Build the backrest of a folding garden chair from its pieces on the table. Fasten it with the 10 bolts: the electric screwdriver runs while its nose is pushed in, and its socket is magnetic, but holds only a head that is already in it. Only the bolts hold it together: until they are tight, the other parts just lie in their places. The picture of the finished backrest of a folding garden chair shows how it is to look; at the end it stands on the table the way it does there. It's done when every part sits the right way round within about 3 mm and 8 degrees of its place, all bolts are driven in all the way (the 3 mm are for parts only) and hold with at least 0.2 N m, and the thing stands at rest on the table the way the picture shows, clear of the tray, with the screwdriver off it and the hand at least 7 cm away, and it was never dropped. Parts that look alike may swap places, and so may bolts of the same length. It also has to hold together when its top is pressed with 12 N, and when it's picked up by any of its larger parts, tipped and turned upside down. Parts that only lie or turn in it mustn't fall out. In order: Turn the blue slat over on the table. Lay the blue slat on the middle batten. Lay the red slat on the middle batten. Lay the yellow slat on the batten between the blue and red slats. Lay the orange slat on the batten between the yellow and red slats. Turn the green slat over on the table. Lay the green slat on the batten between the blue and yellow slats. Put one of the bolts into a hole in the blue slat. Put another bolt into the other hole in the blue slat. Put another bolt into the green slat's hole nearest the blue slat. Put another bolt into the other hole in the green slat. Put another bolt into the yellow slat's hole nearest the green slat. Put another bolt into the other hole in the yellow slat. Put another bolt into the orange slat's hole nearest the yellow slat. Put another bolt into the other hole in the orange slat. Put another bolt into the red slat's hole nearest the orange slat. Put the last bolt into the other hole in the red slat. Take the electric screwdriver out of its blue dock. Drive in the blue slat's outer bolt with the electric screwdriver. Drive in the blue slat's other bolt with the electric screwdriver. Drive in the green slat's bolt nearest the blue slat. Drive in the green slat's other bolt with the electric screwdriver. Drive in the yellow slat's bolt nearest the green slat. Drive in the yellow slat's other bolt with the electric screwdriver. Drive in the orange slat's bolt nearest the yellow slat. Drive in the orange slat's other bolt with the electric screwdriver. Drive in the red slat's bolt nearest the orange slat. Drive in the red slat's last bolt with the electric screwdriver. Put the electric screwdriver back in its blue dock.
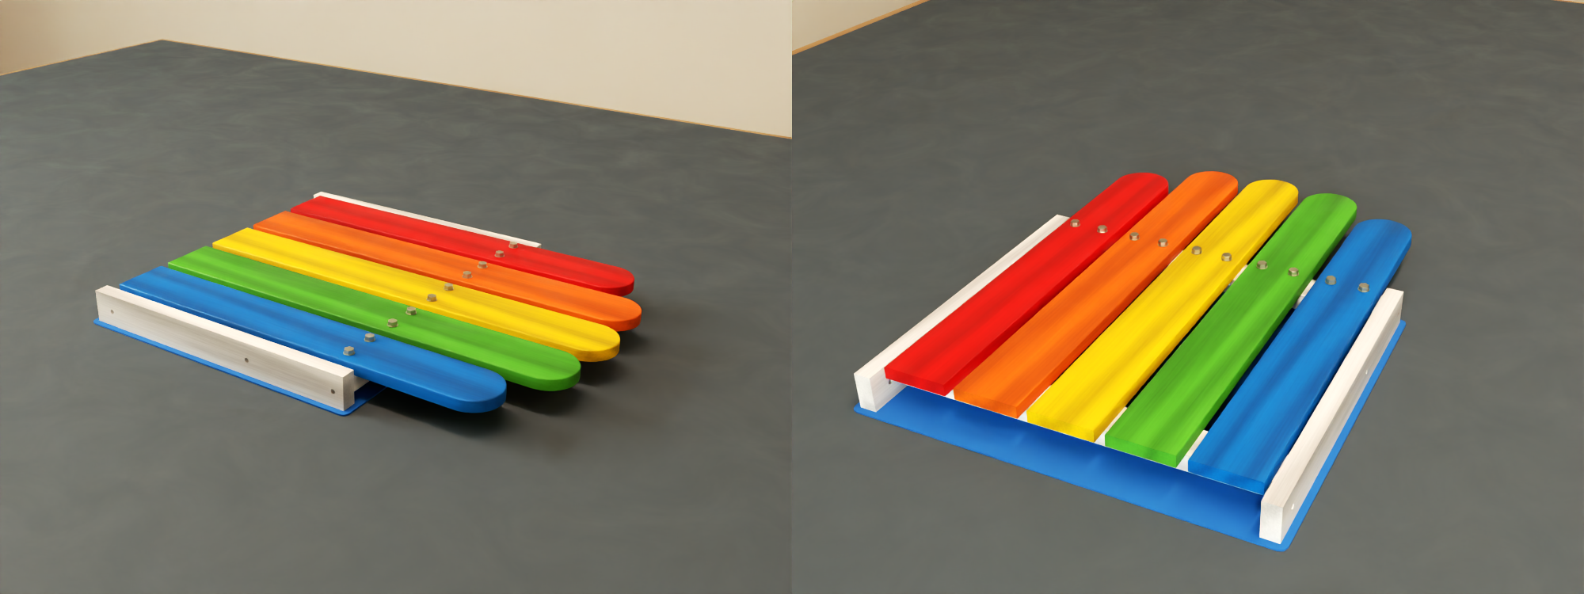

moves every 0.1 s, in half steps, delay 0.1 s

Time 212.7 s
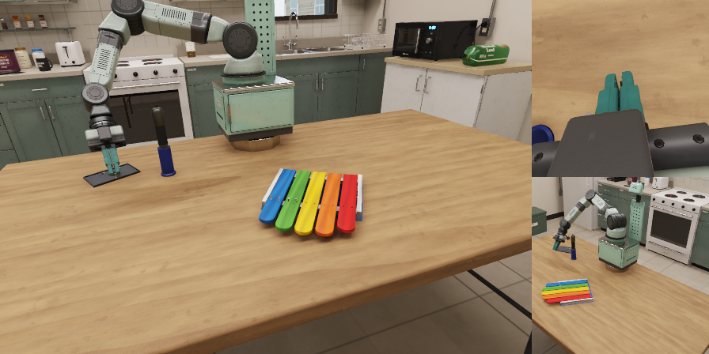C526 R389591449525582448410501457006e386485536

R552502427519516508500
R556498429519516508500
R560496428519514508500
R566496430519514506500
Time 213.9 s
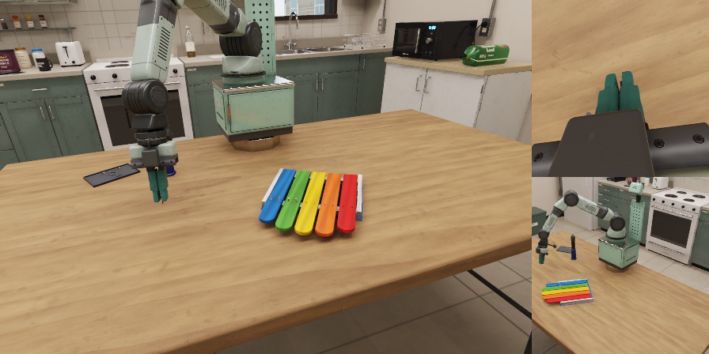C526 R436591412502599485401500490006e449470472

R598498477518514502500
R597498481518514502500
R597500487518514500500
R600502493518514500500
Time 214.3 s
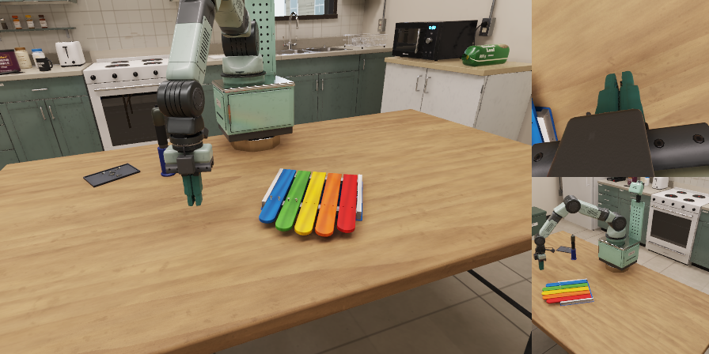C526 R458590408500600499400500501006e469474466

R600504499518512498500
R600504501518512498500
R595504506518512498500
R599504509518512498500
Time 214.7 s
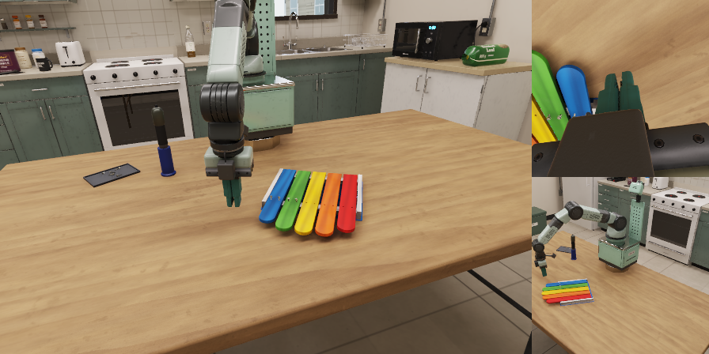C526 R480591409501599512401500510006e482481464

R600504515518512496500
R594502522518512496500
R593502526516512497500
R587506528514512497500
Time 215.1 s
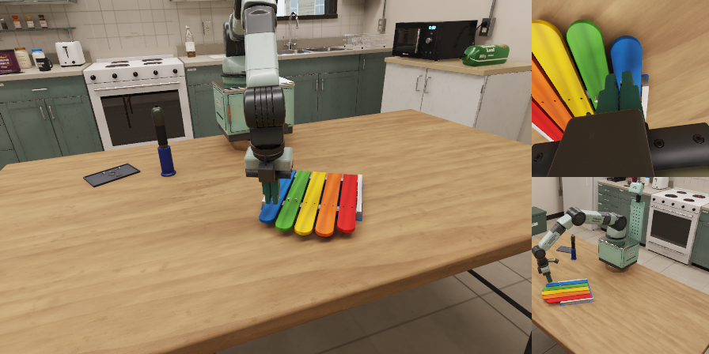C526 R504592414505596526402499521006e492487464

R577508527514510497500
R560512521512508497500
R539516515506506497500
R519516508
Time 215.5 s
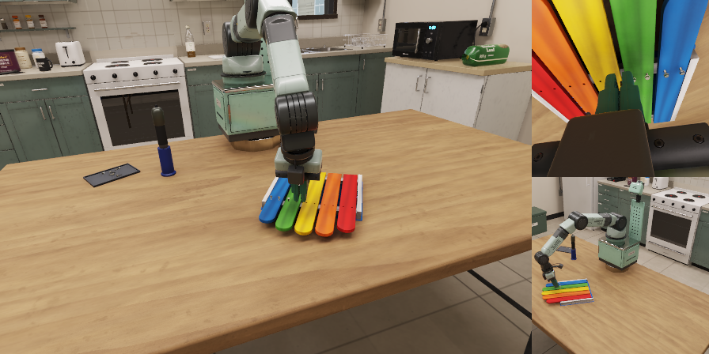C526 R515595418508594532403500526006e498491464

R507512505502500500500
R502508502
R500506498
hold
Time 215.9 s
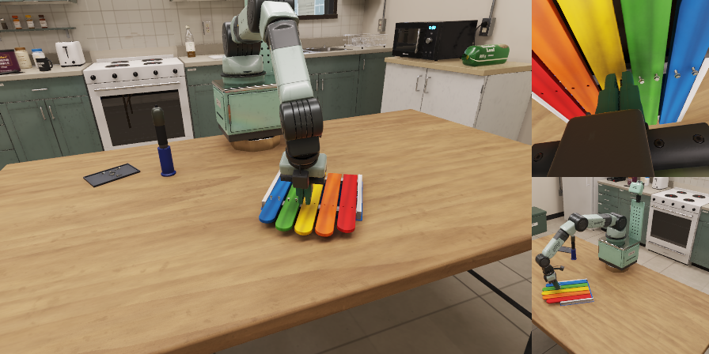C526 R516596419508594533403499526006e498493464

hold
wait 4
R500500504
R501502506
R503504508
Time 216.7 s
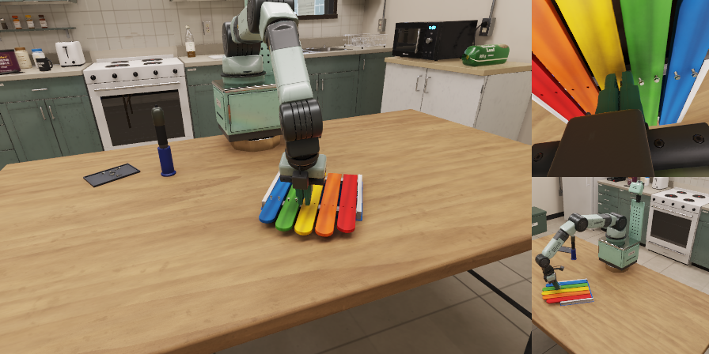C526 R515597419508594533403499526006e498493464

R503504508
R503504506
hold
R502504500
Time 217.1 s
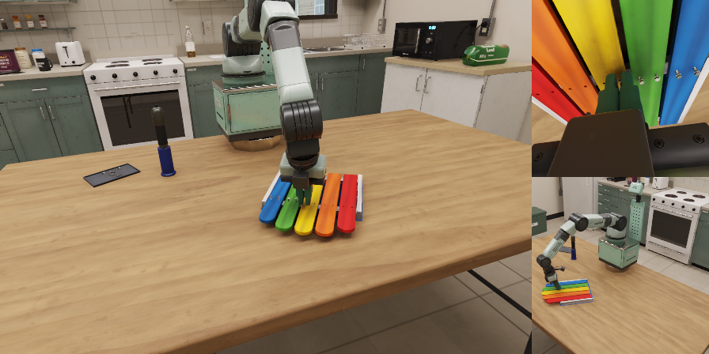C526 R516598420508594533403499526006e499492464

hold
R500504500
R500504500
R500504498
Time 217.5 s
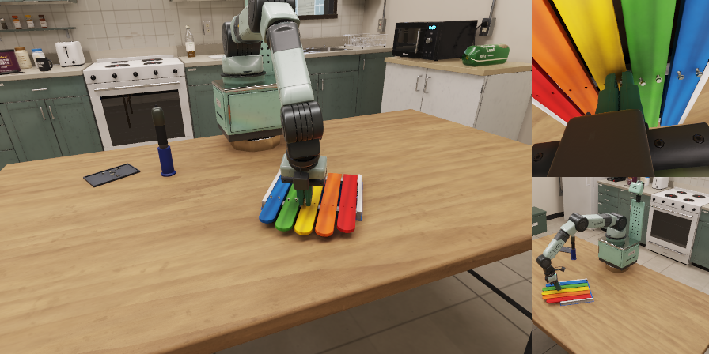C526 R516598420508594533403499526006e499493464

hold
R500502500
hold
hold
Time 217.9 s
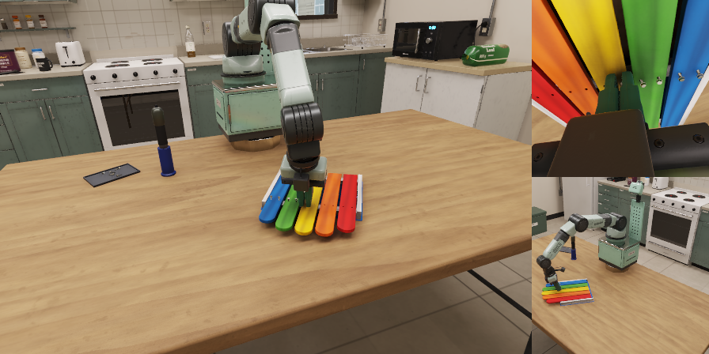C526 R516599420508594533403499526006e499493464

hold
hold
hold
hold
hold
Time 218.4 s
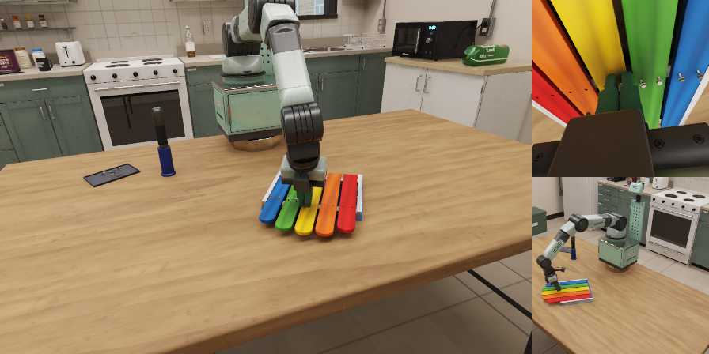C526 R516599420508594533403499526006e499493464

hold
hold
hold
hold
hold
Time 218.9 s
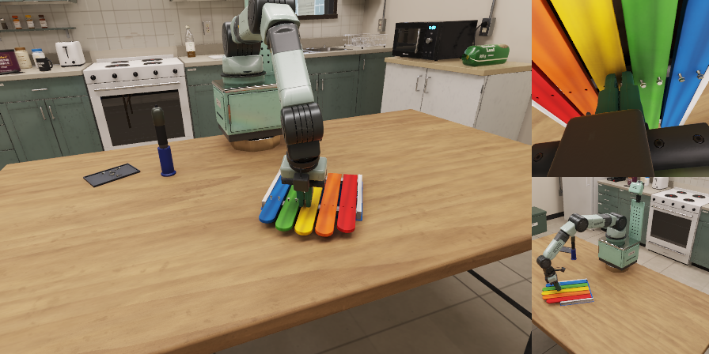C526 R516599420508594533403499526006e499493464

R500500500500502500515
R500500500500502500505
hold
hold
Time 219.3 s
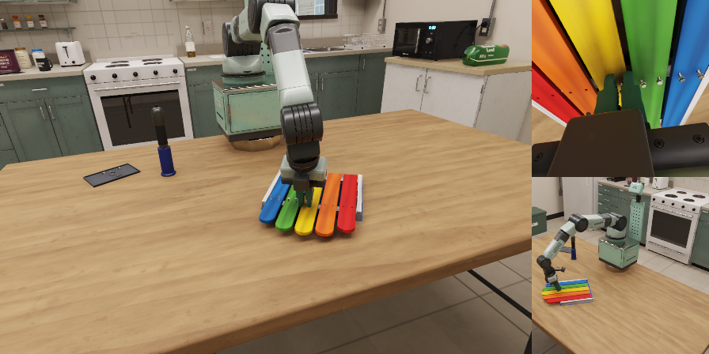C526 R516599420508594533404499527011e499493464

hold
R498494498
R492482497
R477474490
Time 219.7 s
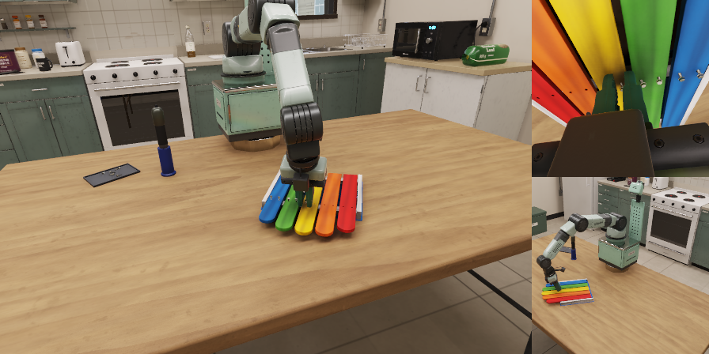C526 R516598420508594533404499527011e498492464

R460472479
R443478471500498500500
R427484466
R415492465
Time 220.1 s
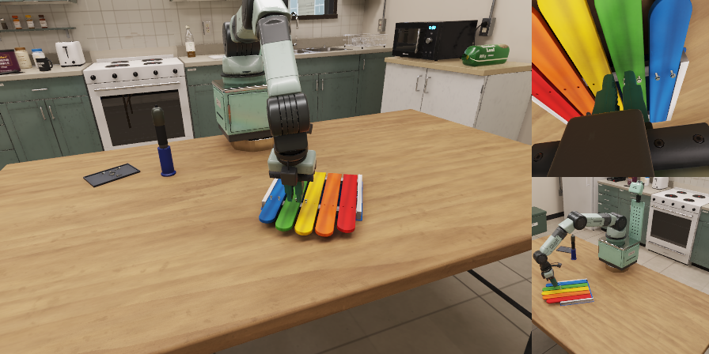C526 R506592415508594533403499526011e491492462

R411494466
R409496470500498500500
R402498479
R400502485500498500500
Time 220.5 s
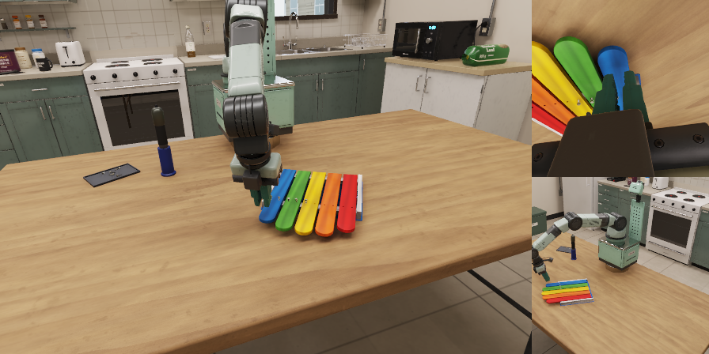C526 R485591408508594533403499525011e479497460

R400506487500496500500
R401504491500496500500
R397502495500496500503
R398500499500496500500
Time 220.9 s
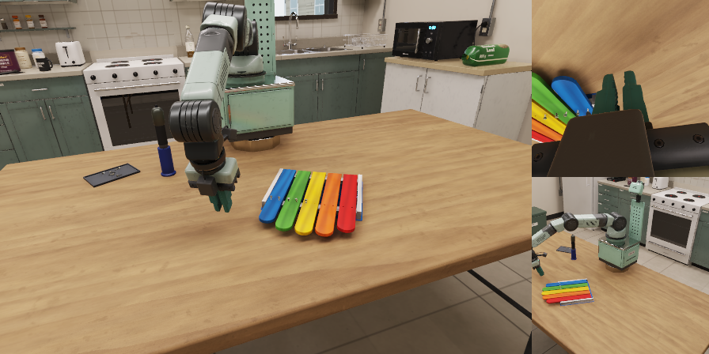C526 R463592405507594534403500522011e467502459

R402502505500496500500
R403502511498494500496
R399502517500494500500
R396502523498494500500
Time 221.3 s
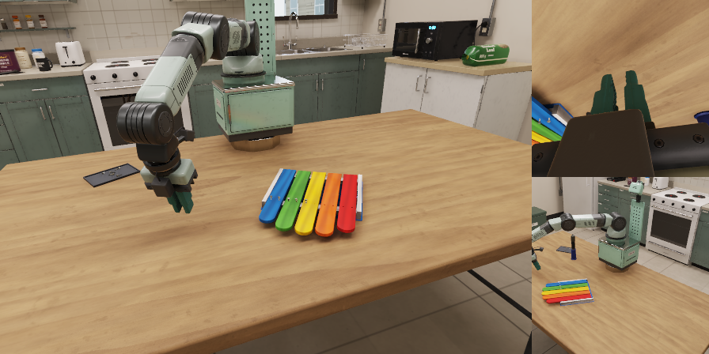C526 R441592407506594533402500518010e455506460

R404500531494494503500
R409496534492496503500
R411498538488496503500
R408500544484498503500
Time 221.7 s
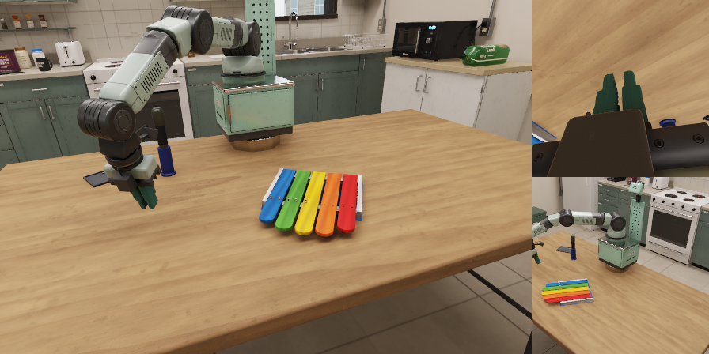C526 R417592415504596528401500514010e445497464

R412500546482502502500
R416500550480506504500
R427498555480510504500e465442533
R433496562480514504500
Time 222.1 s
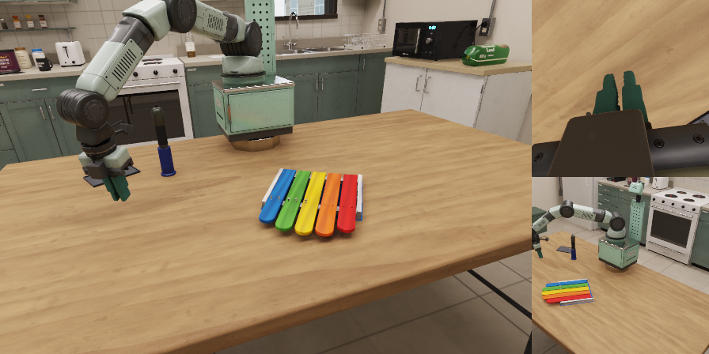C526 R400592424503599515402500517010e435484471

R438496570480518506500
R440496576480518506500
R441500578480518506500
R441502582480520506500
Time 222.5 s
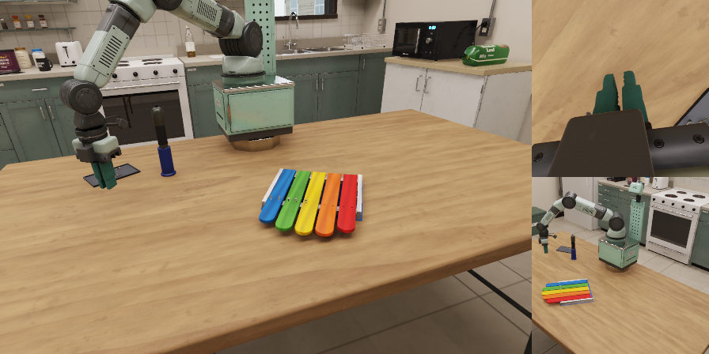C526 R386592440500600500405500530010e425473482

R449500581483520508500
R457498584483520508500
R464498588483520508500
R466502589483520510500
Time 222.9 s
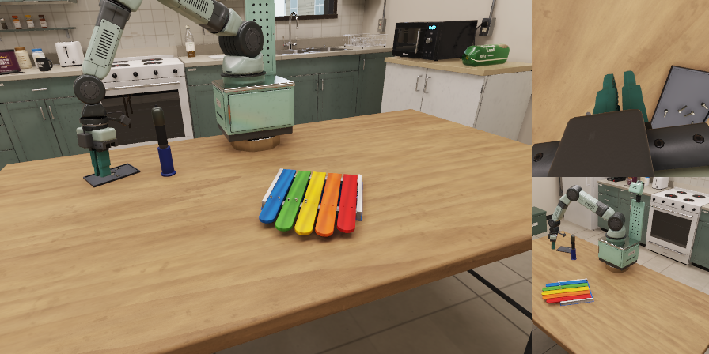C526 R375592459493599486411500545010e414465498

R472506587483520510500
R476512588483520510500
R480516588485518509500
R483520582487516509500
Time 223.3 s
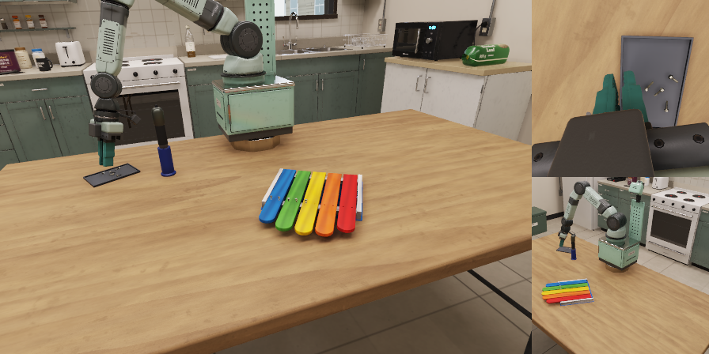C526 R369593479483595475418500558010e401463521

R485524576489516509500
R489522557491512507500
R493516537494508505500
R498510520
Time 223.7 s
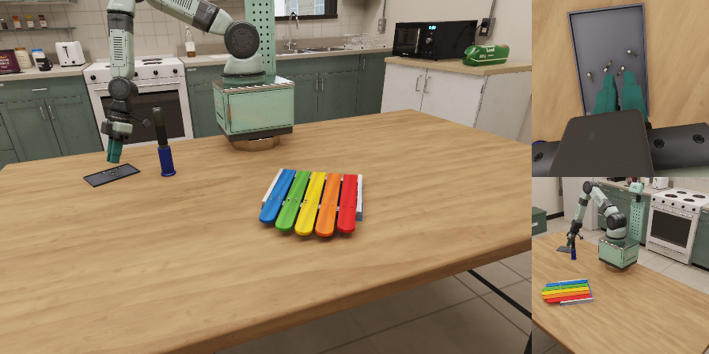C526 R366598493474592470425500566010e393468538

hold
hold
hold
hold
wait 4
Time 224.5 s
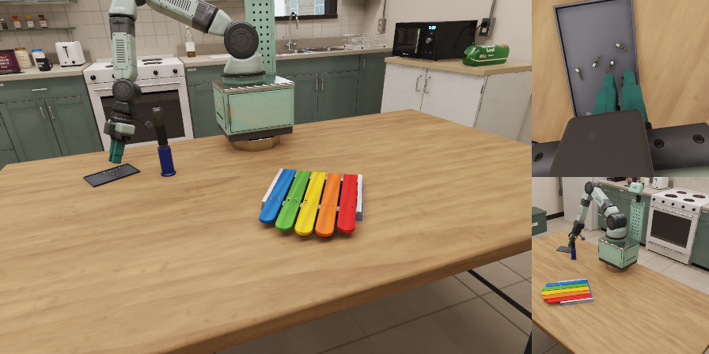C526 R366599495473592470425500567010e393468539

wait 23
R500500500496500502500
R500502502491500509500
R502502502487500513500
R500502500481502516500
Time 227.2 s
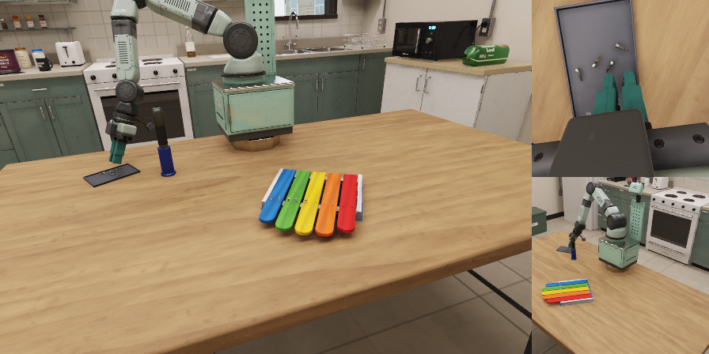C526 R366599495467587463426500567010e391471546

R502504500477500518500
R502504502478500520500
R500502502476500522500e485568584
R500502500476500522500
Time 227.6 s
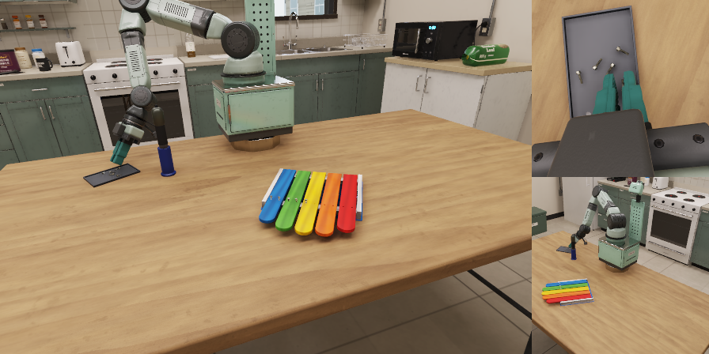C526 R366600495456575451426500567010e386484562

R500504502476502520500
R500506500479500518500
R500506500485500513500
R500508500489500509500
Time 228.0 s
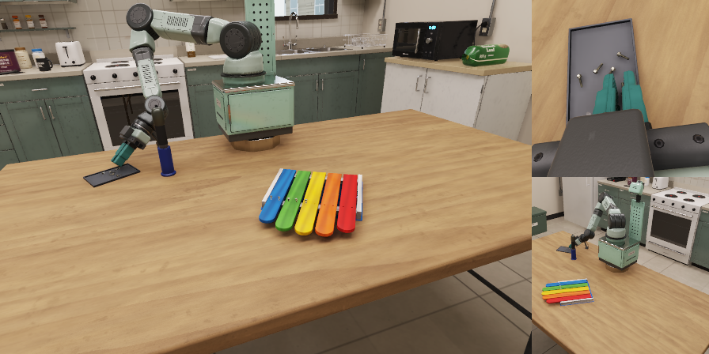C526 R366601495446560441426500568010e386497574

R500510500493500507500
R500510500
hold
R500504500
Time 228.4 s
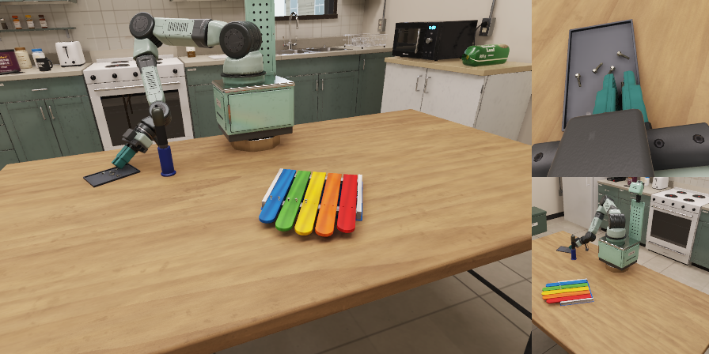C526 R366602495445557439426500567010e386502576

R502504500
hold
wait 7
R500500500500500500490
hold
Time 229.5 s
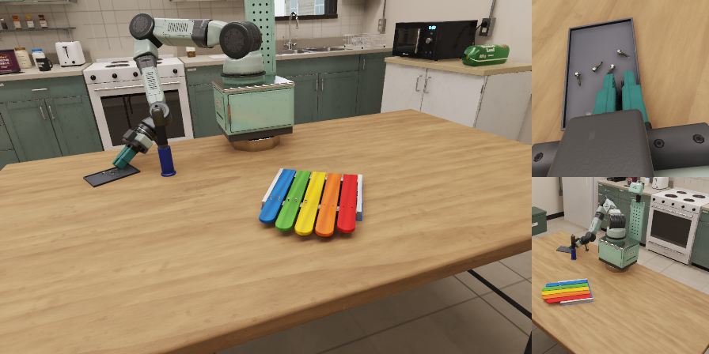C526 R367603495445557439426500567010e385503576

hold
hold
R500496500
R500486498502500498500
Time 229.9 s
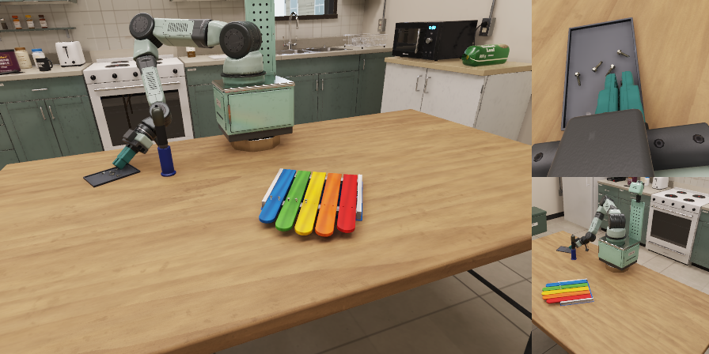C526 R367603495445557439426500567006e386502576

R501472490504498498500e501466492
R502458476506494495500
R503446462507492493500
R505436447513490489500
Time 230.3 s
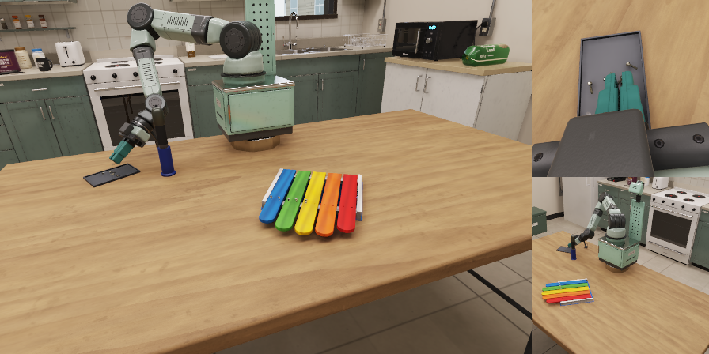C526 R367594490449562440424500565006e386490571

R507430437515488489500
R503426438517486488500
R503426442517486486500
R510424437517488486500
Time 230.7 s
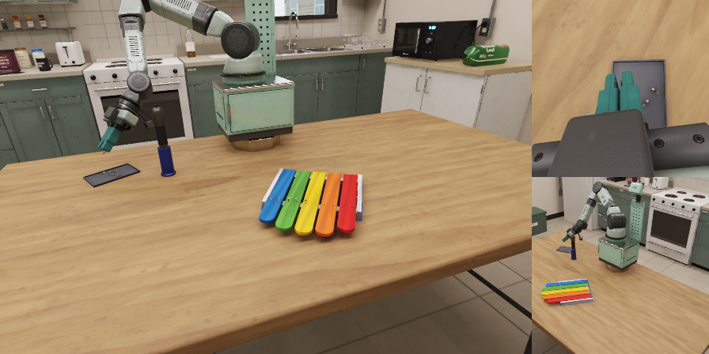C526 R368578477461573443418500557006e394465553

R514426436517488488500
R519424440519488490500
R521422440519486490500
R521424440519486490500
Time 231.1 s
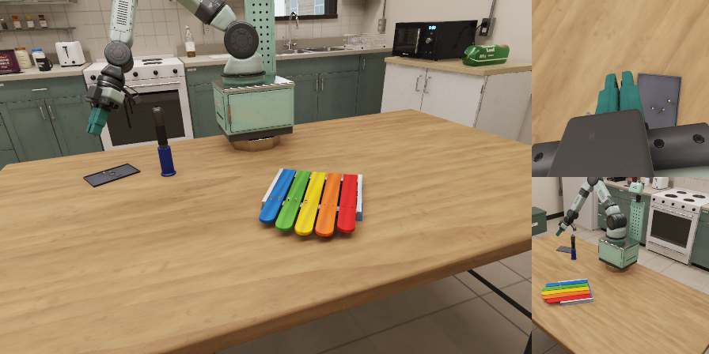C526 R372561463473583451413500548006e411446534

R521426440519488490500
R523422442519488490500
R525422448519488490500
R527422447519488492500
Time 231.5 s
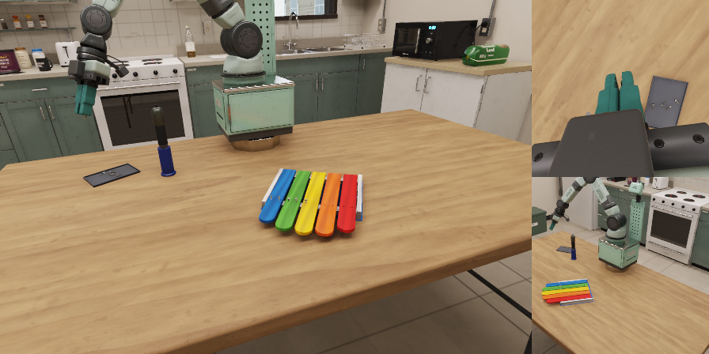C526 R377544451483591462408500540006e429437519

R529422445519488492500
R533428445521488492500
R539434440523486492500
R547448438527484492500
